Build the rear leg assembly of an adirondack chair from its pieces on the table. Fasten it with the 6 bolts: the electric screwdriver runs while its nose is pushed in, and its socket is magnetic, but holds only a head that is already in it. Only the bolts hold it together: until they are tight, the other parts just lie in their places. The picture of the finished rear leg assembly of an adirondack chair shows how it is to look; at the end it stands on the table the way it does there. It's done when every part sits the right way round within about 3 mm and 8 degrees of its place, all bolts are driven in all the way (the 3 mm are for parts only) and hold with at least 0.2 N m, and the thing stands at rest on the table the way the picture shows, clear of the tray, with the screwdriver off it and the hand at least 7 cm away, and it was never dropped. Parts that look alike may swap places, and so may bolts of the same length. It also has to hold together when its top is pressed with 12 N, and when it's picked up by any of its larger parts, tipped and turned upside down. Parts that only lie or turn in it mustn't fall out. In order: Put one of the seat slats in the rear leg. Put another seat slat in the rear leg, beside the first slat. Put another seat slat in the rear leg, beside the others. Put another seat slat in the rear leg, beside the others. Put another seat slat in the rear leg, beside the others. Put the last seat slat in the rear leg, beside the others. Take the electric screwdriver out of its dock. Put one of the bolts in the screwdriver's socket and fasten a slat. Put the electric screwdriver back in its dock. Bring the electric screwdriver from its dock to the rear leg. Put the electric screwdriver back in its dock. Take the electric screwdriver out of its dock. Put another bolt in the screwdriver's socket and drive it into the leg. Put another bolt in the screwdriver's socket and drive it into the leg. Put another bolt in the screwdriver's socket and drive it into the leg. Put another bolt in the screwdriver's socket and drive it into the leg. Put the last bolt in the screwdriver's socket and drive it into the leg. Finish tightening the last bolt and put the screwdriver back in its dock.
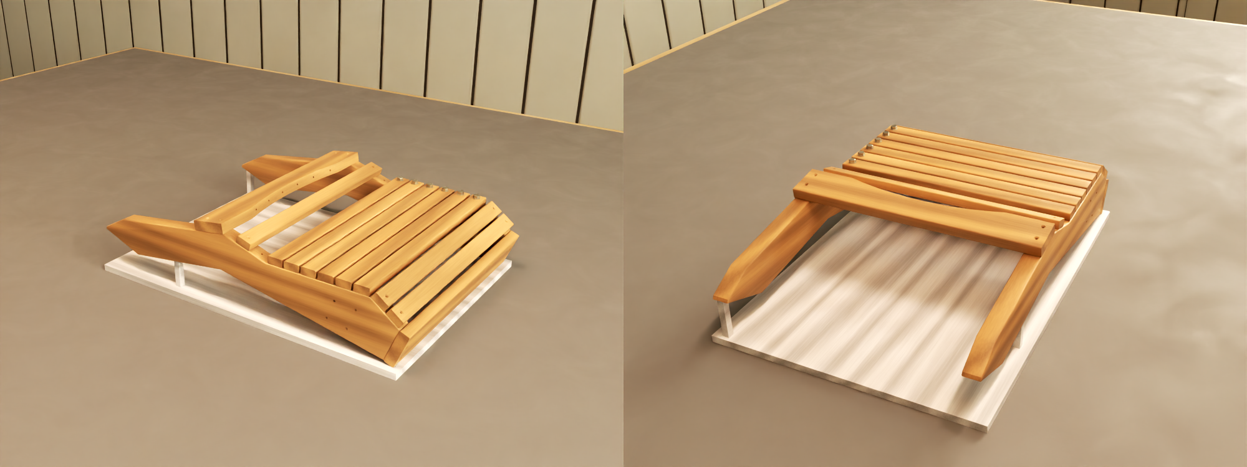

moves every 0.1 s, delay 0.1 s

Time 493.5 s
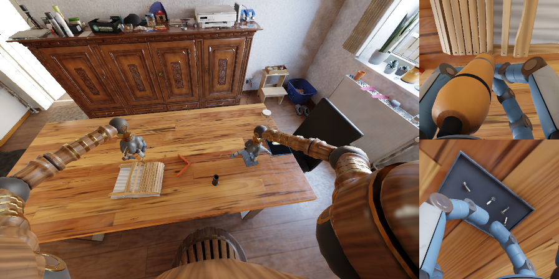C552 R577740399500600500511500401009t500485663i646500658m500514663r354500658e630622321 L388706379501600501433502426008t500518676i511493673m496490674r492505673e349611283

L500501500501500500500m504506498
L500499499r502496500
Lm501506497
L501499499i497499499
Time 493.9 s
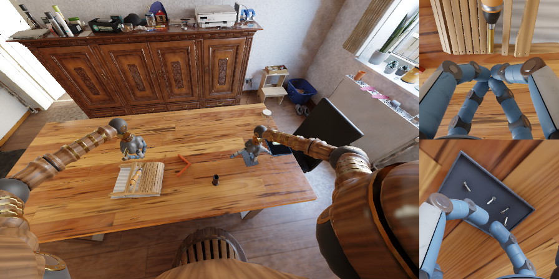C552 R577740399500600500511500401009t500485663i646500658m500514663r354500658e630621321 L388706379501600502433503426008t500517676i511501674m499489676r492503673e349612282

Lt500497499m501507496
hold
hold
Li496499499m501508496r503497499
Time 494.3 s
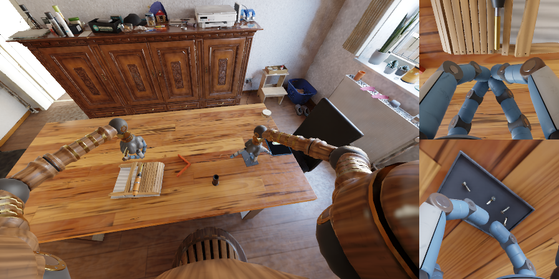C552 R577740399500600500511500401009t500485663i646500658m500514663r354500658e630622321 L388707379501600502433503426008t500517676i511501674m499489676r492503674e349612283

hold
hold
Lt500496499
hold
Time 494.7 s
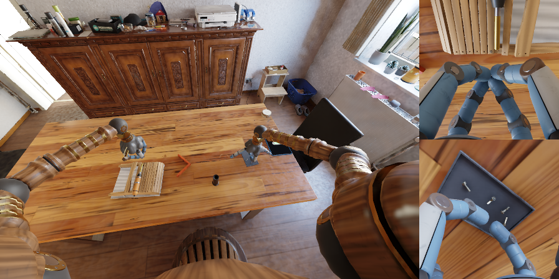C552 R577740399500600500511500401009t500485663i646500658m500514663r354500658e630622321 L388707379501600502433503426008t500517676i510501675m499489676r492503674e349612283

hold
Lt500496498i496499498m501509496r504498499
hold
Lr505498498
Lt500495498i495499498m501510495
hold
hold
Lt500495497i494499497r505498497
Lm501510494r506498497
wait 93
L500500496t500499498i500499498m501505496r500498499
L499500493t500512501i515499502m501488500r484498503
L499500487t500521502i528499504m501473502r470498504
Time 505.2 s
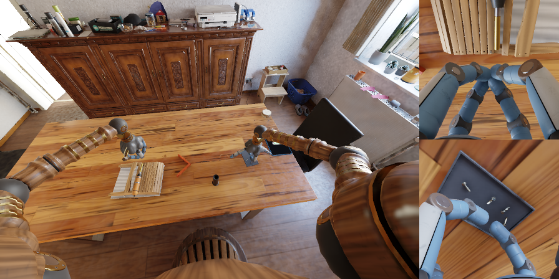C552 R577740399500600500511500401009t500485663i646500658m500514663r354500658e630622321 L388707379501600502433503426008t500516677i510501675m499489677r492502675e349612282

L498500481t500523502i529499504m500471502r469498504
L497500476499500500500
L498500472
L498500469i503500500e492500480
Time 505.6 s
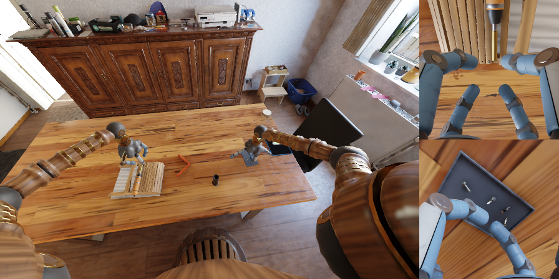C552 R577740399500600500511500401009t500485663i646500658m500514663r354500658e630622321 L387707371501600502433502426058t500540679i539500679m500462679r462500679e347613276

L497501468
L497500468499499500500
L498501468
L498501469499500501500
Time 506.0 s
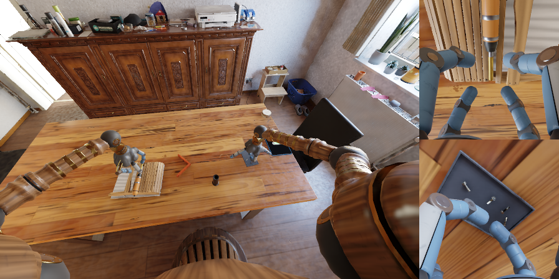C552 R577740399500600500511500401009t500485663i646500658m500514663r354500658e630622321 L386707356501600502434502425064t500541679i542500679m500458679r458500679e342614261

L498501469e494497481
L498501472499500500500
L498500476
L499500482
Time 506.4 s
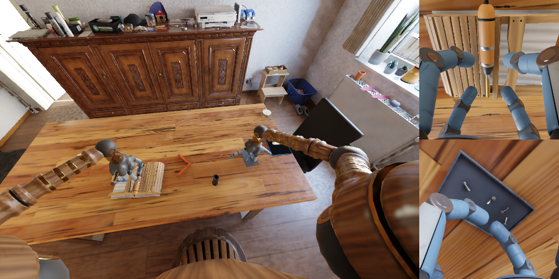C552 R577740399500600500511500401009t500485663i646500658m500514663r354500658e630622322 L385708345500600501433501425064t500541679i542500679m500458679r458500679e340613253

L499500488
L500500494499500500500
hold
L500500499
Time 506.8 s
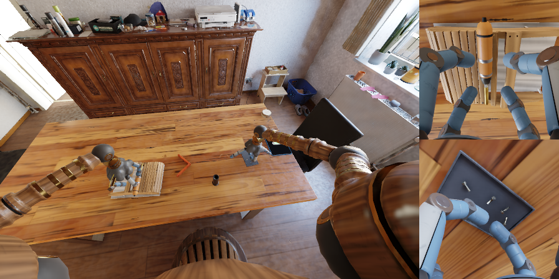C552 R577740399500600500511500401009t500485663i646500658m500514663r354500658e630622322 L385708340500600501433501425064t500541679i542500679m500458679r458500679e339613249

hold
hold
hold
hold
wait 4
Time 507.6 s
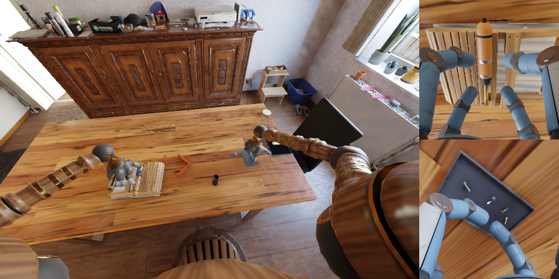C552 R577740399500600500511500401009t500485663i646500658m500514663r354500658e630622322 L385709339500600500433500425064t500541679i542500679m500458679r458500679e339613249

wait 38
L501500499t500499500i499500500r501500500
L502503500500500502500t500495499i493500498m500507498r508500498
L503508500500500504500t500489496i484500494m500515494r516500494
L504514501500500507500t500484493i477500490m500523490r523500490
L506518501500499508500t500503501i505500502m500496502r495500502
